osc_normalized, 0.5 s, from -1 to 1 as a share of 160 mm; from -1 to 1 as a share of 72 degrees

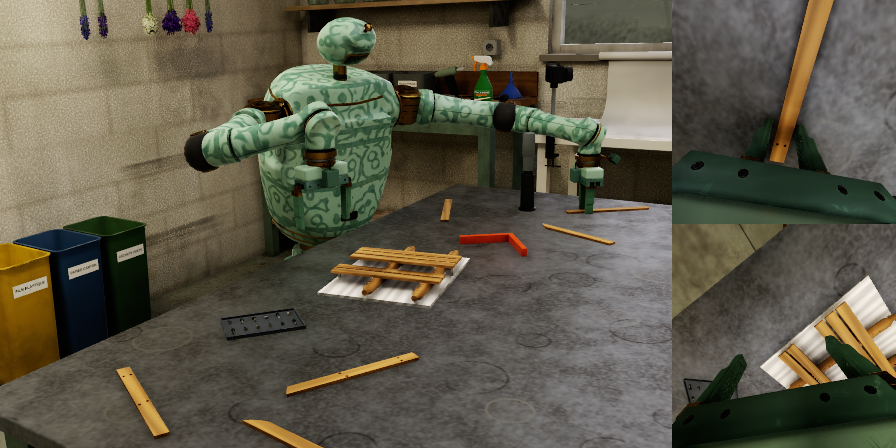R 532 -339 891, 0 0 -100, 0 100 0, 110. L 585 513 772, 0 0 -100, 85 -53 0, 33. Base. Camera 1852 -1228 1314, -79 55 -26, 58 81 -4

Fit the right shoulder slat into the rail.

[0.000, 0.000, 0.000, 0.000, 0.000, 0.000, -1.00, 0.006, 0.003, 0.023, 0.002, 0.001, 0.000, 0.69, 0.000, 0.000, 0.000]
